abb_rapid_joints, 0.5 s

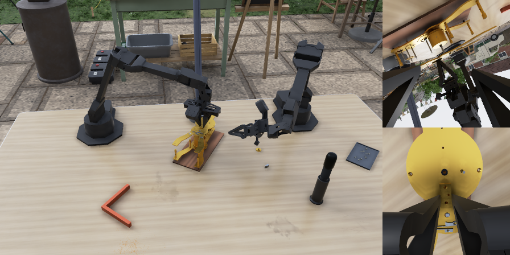R joints 72 25 76 1 78 -76, 210 -16 112, -1 1 -100, 54 84 0, 13. L joints 31 17 112 78 74 22, 300 101 139, -41 -85 -33, 70 -53 49, 66. Camera 1282 -183 918, -79 9 -60, 11 99 0
T_ROB_R: MoveAbsJ [71.5,25.4,75.7,0.6,78.5,-76.0], vmax, fine, tool0;
T_ROB_R: g_MoveTo 13.0;
T_ROB_L: MoveAbsJ [31.3,17.3,111.9,77.9,73.8,22.3], vmax, fine, tool0;
T_ROB_L: g_MoveTo 66.0;

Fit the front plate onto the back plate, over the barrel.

T_ROB_R: MoveAbsJ [71.6,25.8,76.8,0.4,77.0,-76.0], vmax, fine, tool0;
T_ROB_R: g_MoveTo 3.0;
